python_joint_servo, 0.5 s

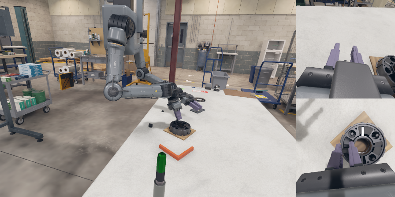R joints -8 18 -13 109 -49 -67 -133, 398 -167 80, 33 14 -93, 37 -93 -1, 19. L joints 5 3 -28 75 -15 -5 1, 546 -53 108, 71 -63 -30, -66 -75 0, 31. Torso joints 528. Base. Camera 282 -1144 549, -9 94 -34, 99 10 4
right.servo_j([-0.144, 0.317, -0.229, 1.901, -0.851, -1.177, -2.324])
right.gripper.move(0.019)
left.servo_j([0.087, 0.048, -0.483, 1.316, -0.261, -0.091, 0.026])
left.gripper.move(0.031)
torso.move(0.528)
base.move(0.000, 0.000, 0.000)

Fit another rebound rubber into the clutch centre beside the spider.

right.servo_j([-0.137, 0.479, -0.433, 1.938, -0.527, -1.115, -2.406])
right.gripper.move(0.011)
